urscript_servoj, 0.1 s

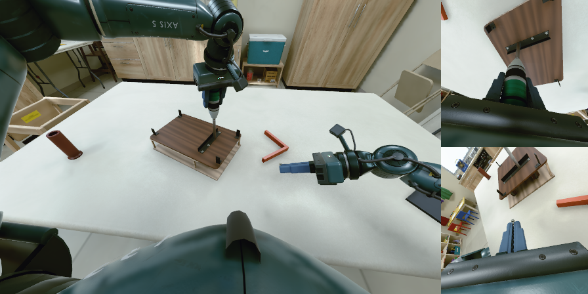R joints 50 77 -64 124 -51 38 -32, 379 -146 104, 17 88 -45, 79 -39 -47, 2. L joints 120 16 -109 84 -80 85 -86, 534 77 216, 29 18 -94, -50 86 0, 37. Torso joints 271. Base. Head 6 45. Camera 109 8 442, 70 7 -71, 10 -99 0
servoj([0.8706, 1.3411, -1.1193, 2.1574, -0.8929, 0.6639, -0.5566]) # right
rq_move(251) # right
servoj([2.0965, 0.2768, -1.9096, 1.4677, -1.3994, 1.4875, -1.5057]) # left
rq_move(168) # left
set_torso([0.271])
set_base([0.000, 0.000, 0.0000])
set_head([0.1045, 0.7844])

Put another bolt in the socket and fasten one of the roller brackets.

servoj([0.8186, 1.2683, -1.1296, 2.2387, -0.9316, 0.5112, -0.7917]) # right
rq_move(255) # right
servoj([2.0862, 0.2794, -1.9144, 1.4710, -1.4028, 1.4757, -1.5045]) # left
rq_move(254) # left
set_torso([0.270])
set_base([0.000, 0.000, -0.0001])
set_head([0.1073, 0.7872])
